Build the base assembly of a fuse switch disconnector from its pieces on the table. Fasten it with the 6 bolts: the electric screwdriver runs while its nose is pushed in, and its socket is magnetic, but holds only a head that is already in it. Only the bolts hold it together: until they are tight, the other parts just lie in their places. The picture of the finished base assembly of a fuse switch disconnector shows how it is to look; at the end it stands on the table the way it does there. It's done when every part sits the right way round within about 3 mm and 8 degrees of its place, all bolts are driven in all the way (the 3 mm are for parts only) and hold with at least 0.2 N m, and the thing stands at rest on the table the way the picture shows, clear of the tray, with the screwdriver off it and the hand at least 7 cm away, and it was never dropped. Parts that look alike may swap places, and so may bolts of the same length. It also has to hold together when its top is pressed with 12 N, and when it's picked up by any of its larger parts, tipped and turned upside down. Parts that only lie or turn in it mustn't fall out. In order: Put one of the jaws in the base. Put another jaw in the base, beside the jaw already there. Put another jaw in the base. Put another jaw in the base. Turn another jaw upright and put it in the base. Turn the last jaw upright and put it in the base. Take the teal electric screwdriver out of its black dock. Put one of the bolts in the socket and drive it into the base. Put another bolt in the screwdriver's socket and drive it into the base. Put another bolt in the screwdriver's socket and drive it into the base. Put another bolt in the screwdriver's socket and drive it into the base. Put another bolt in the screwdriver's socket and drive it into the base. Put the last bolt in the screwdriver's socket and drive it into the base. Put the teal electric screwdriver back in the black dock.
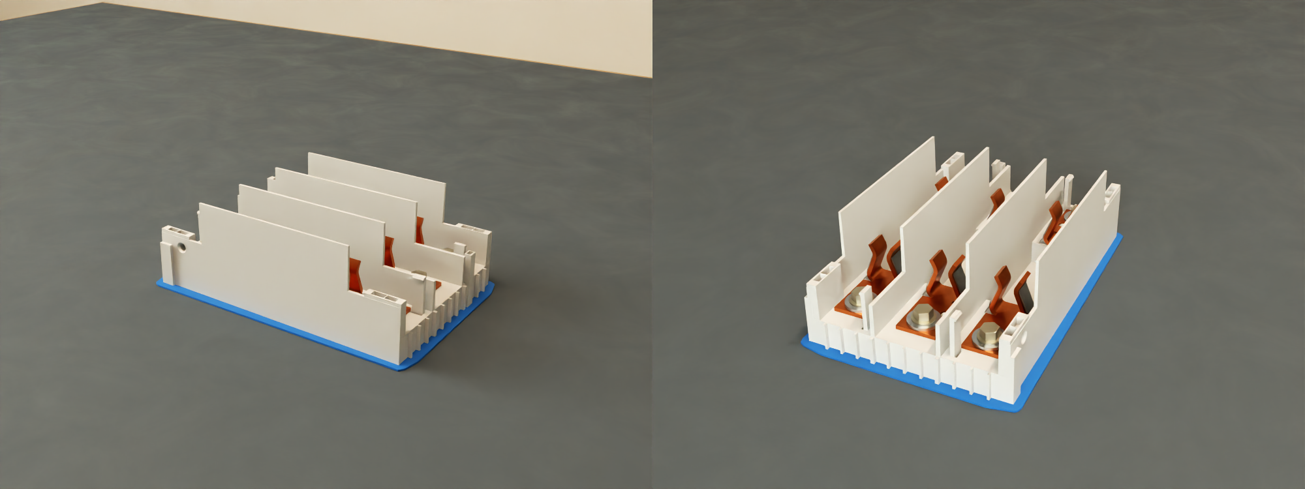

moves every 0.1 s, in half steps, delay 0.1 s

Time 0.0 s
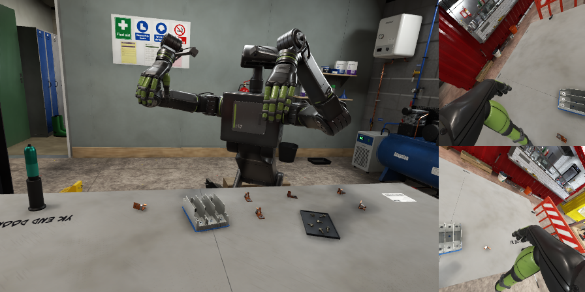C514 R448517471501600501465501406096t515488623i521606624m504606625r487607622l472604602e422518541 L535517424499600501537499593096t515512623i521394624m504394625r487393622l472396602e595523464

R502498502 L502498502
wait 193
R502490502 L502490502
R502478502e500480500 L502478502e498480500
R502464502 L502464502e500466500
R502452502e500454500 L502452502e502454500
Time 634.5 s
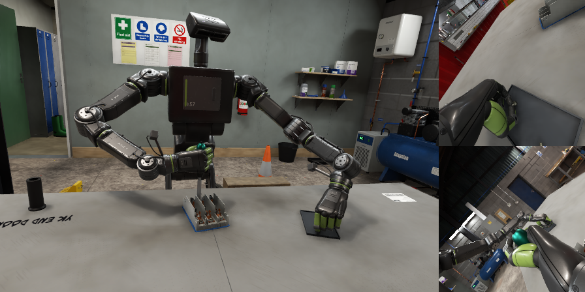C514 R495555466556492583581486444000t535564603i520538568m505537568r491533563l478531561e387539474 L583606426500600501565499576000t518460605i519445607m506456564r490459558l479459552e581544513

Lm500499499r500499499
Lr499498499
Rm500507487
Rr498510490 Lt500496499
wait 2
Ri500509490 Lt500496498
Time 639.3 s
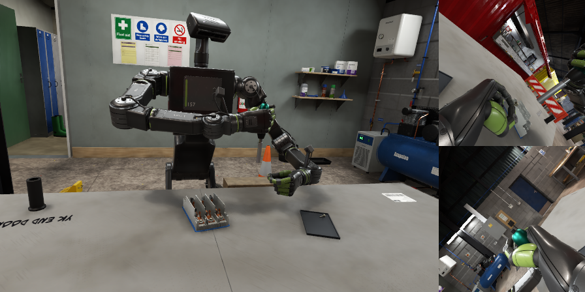C514 R544521472557492582581487443000t535564603i520538568m506537568r491533563l478531561e423527459 L541575456400498497497503600000t518459606i519446608m506455563r490457556l478459551e577569557

L469474505501498506500
Ri502509490 L478478502
L484484501
L490490501
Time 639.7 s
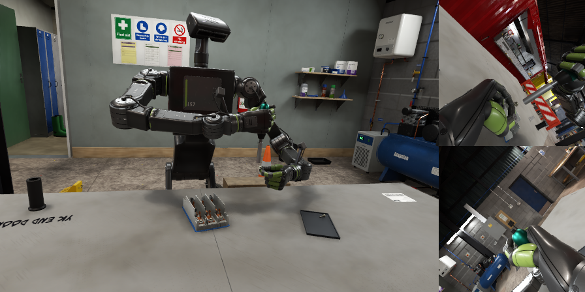C514 R544521472557492582581487443000t535564603i520538568m506537568r491533563l478531561e423528459 L536570457400493496496502600000t518459606i519446608m506455563r490457556l478459551e577569559

Ri501509490 L494492501
Rm499508487
L498498502
Rr498511490
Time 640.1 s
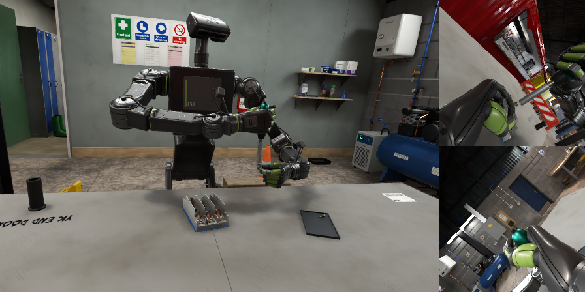C514 R544521472557492582581487443000t535564603i520538568m505537568r491533563l478531561e423528459 L534569457400493496496502600000t518459606i519446608m506455563r490457556l478459551e577569559

hold
hold
hold
Ri500509490m500508487
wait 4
Li504518486
Ri501509490m501508487
Rr499511491 Lt502483489
hold
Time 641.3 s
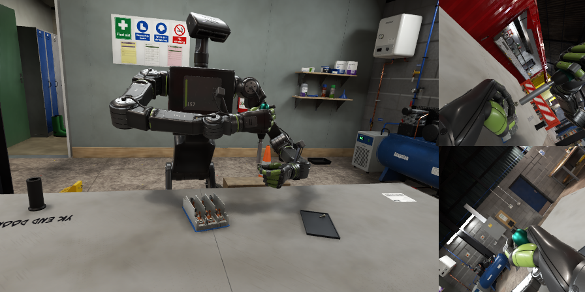C514 R544521472557492582581487443000t535564603i520538568m505537568r490533563l478531561e423528459 L534569457400493496496502600000t518459606i519446608m506455563r490457556l478459551e577569559

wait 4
Rm500508487l500510488
hold
hold
hold
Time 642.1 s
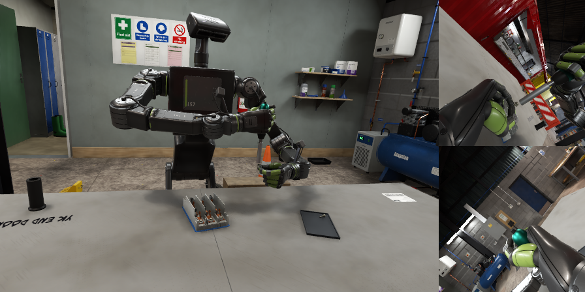C514 R544521472557492582581487443000t535564603i520538568m506537568r491533563l478531561e423528459 L534569457400493496496502600000t518459606i519446608m506455563r490457556l478459551e577569559

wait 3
L498498502500504500500
L498498502500512500500
L498498500500522500500
Rm499508487 L498498500500532500500t503483489
Rr499511490 L498498498500544500500
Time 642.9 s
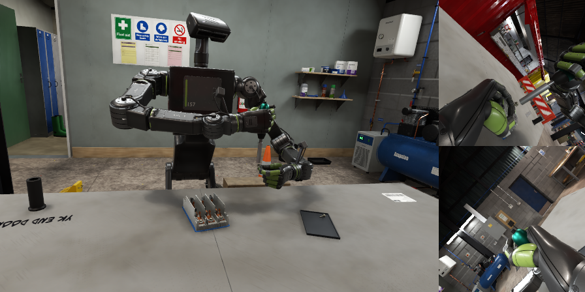C514 R544521472557492582581487443000t535564603i520538568m506537568r491533563l478531561e423528459 L534569457400493505505502600000t518459606i519446608m506455563r490457556l478459551e577568555

L496498498500552498500
L496496498500550498500
L496496500500544500500
Rm500508487 L498496502498534500500
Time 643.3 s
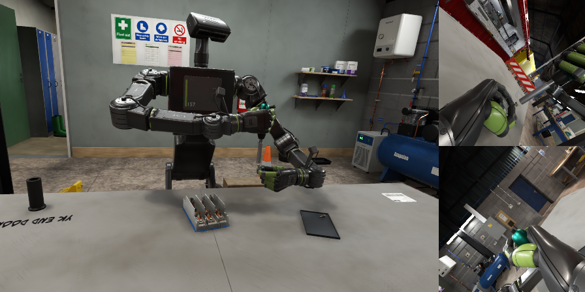C514 R544521471557492582581487443000t535564603i520538568m505537568r491533563l478531561e423528459 L534569458408493539539501592000t518459606i519446607m506455563r490457556l478459551e577564536

L498496502498522498500
L496498502500512498500
hold
hold
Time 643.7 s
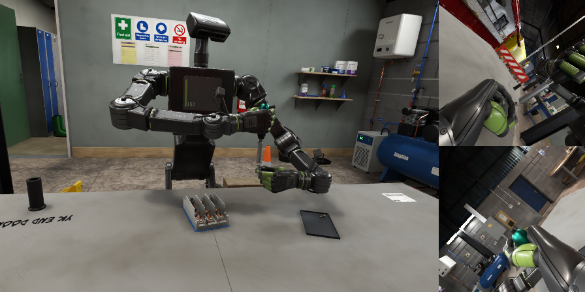C514 R544521472557492582581487443000t535564603i520538568m505537568r491533563l478531561e423528459 L534569458417493555555501583000t518459606i519446607m506455563r490457556l478459551e575561525

L498496502
Rm501508487l499510487
hold
hold
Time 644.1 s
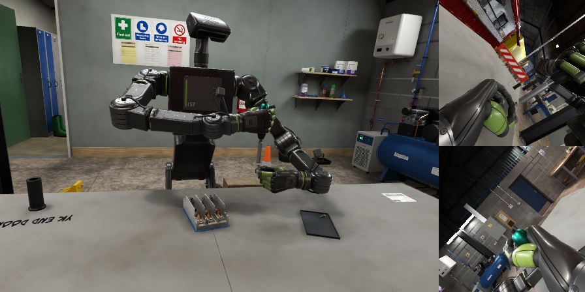C514 R544521472557492582581487443000t535564603i520538568m506537568r491533563l478531561e423528459 L534569458417493555555501583000t518459606i519446607m506455563r490457556l478459551e575561525

hold
hold
hold
Rm500508487
hold
hold
Rl500510487
hold
hold
hold
Rr498511490
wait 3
Ri502509490
hold
Rm499508487
Ri501509490
L496494502
L496492502
L496490502
Rm500508487 L496488502
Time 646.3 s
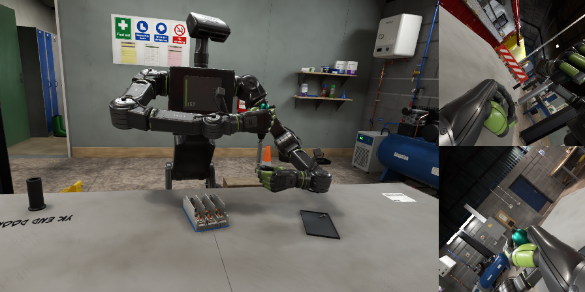C514 R544521472557492582581487443000t535564603i520538568m505537568r490533563l478531561e423528459 L534568458417493555555502583000t518459606i519446607m506455563r490457556l478459551e575561526

L496488502
Rr499511490 L498490502
Ri500509490
hold
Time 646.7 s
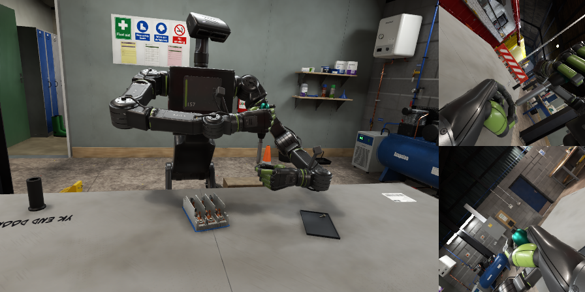C514 R544520472557492582581487443000t535564603i520538568m505537568r491533563l478531561e423527459 L534567458417493555555501584000t518459606i519446607m506455563r490457556l478459551e575561526

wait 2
Rm501508487
Ri501509490
Rr499511491
hold
L500496500
L500496502500498500500
L500496504500486500500
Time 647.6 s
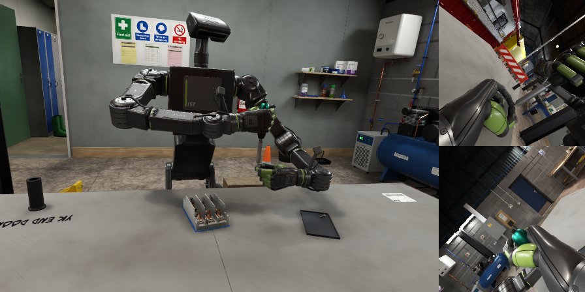C514 R544521472557492582581487443000t535564603i520538568m506537568r491533563l478531561e423527459 L534567458417493555555501584000t518459606i519446608m506455563r490457556l478459551e575560526

Rm500508487 L500496504498472500500
L499496506500466500500e518516566
L499498506500466500500
L498498504500466500500i504518485
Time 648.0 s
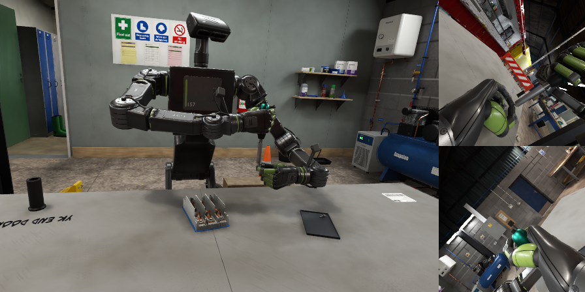C514 R544521472556492582581487443000t535564603i520538568m506537568r491533563l478531561e423527459 L534567458408493537537502593000t518459606i519446608m506455563r490457556l478459551e579564539

L498500504500466500500
L498500504500466500500
L498498504500466500500t503484490
Rm499508487 L497498506500466500500
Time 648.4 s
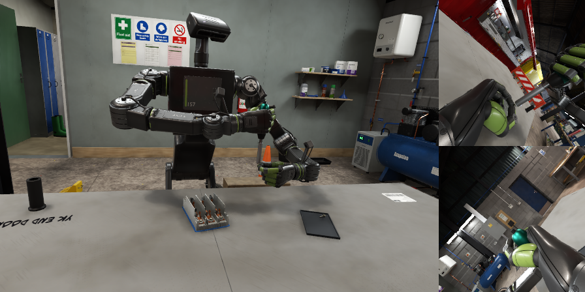C514 R544521471556492582581487443000t535564603i520538568m506537568r491533563l478531561e423528459 L534567458402493516516502599000t518459606i519446608m506455563r490457556l478459551e579567550

Rl499510487 L497498506500464500500
L498498504500466500500
L498498504500466500500
Rr499511490 L496498504500466500500e486504547
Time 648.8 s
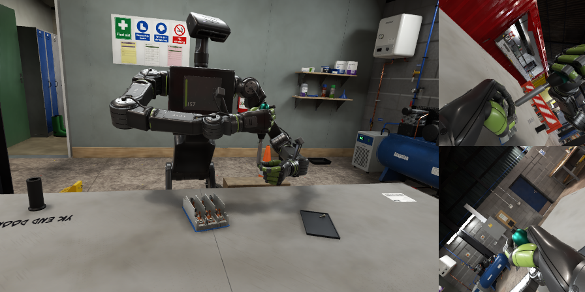C514 R544521472556492582581487443000t535564603i520538568m505537568r491533563l478531561e423528459 L534567457401494490490502600000t518459606i519446608m506455563r490457556l478459551e577569562

L496498504500466500500
Rm500508488 L496498504500466500500
L496500504500466500500
L498498504500466500500
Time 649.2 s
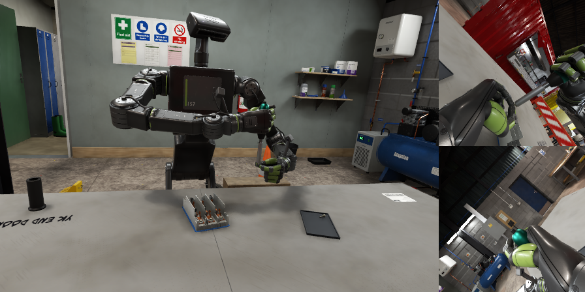C514 R544521472556492582581487443000t535564603i520538568m505537568r491533563l478531561e423527459 L534567457406494465465502594000t518459606i519446608m506455563r490457556l478459551e573570572

Rr498511490 L496498504500470502500
Rm501508487 L496498502497482506500
L496498500495494510500
L496498500493498509500
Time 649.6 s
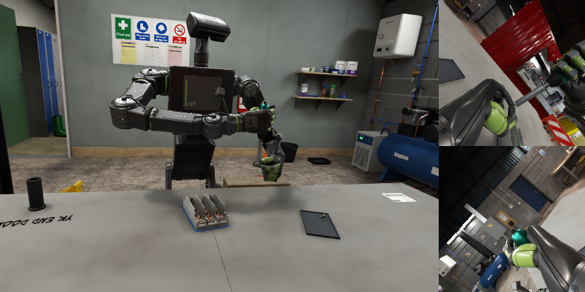C514 R544521472556492582581487443000t535564603i520538568m506537568r490533563l478531561e423527459 L534567457416491447447501585000t518459606i519446608m506455563r490457556l478459551e564574578

L496498502493500507500
L496496502495500506500
hold
R498496502
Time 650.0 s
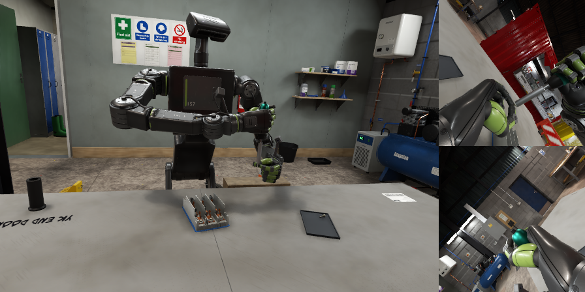C514 R544521472556492582581487443000t535564603i520538568m506537568r490533563l478531561e423527459 L534566457417485447446501584000t518459606i519446608m506455563r490457556l478459551e559576578

Rl500510486
Rr499511490 L498500500
hold
L498500502
Rm500508488 L498500502
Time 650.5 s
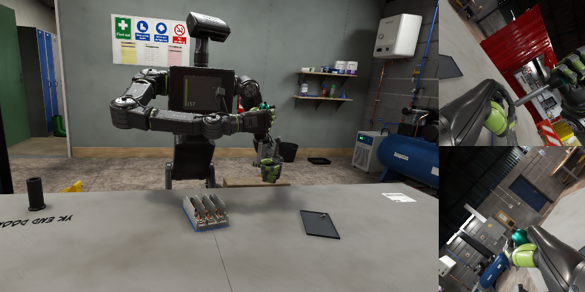C514 R544521471557492582581487443000t535564603i520538568m506537568r491533563l478531560e423528459 L534566457417484447446502584000t518459606i519446608m506455563r490457556l478459551e558576578

Rl500510487
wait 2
Lt503482488i505520483
Rr499511491 L498496502t503480487i505521482
L498494502t503484490i504517487
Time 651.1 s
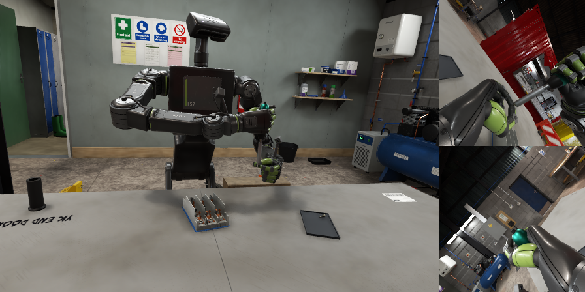C514 R544521471556492582581487443000t535564603i520538568m506537568r491533563l478531560e423528459 L534566457417484447446502584000t518459606i519446608m506455563r490457556l478459551e558576578

L496494502t501494497i501506496
Rm499508487 Lt500501500i500499500
Lt500503500i500497500
Lt500505500i500496500
